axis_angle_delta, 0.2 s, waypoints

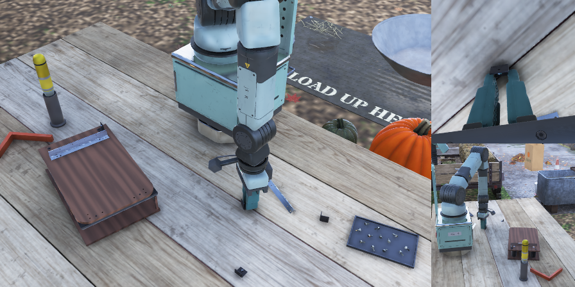R 217 257 17, 0 0 -100, -55 -84 0, 15. Camera 835 708 871, -56 -51 -66, -67 75 -1

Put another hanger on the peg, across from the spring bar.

position: 0.0 0.0 -0.1; gripper: 3.2
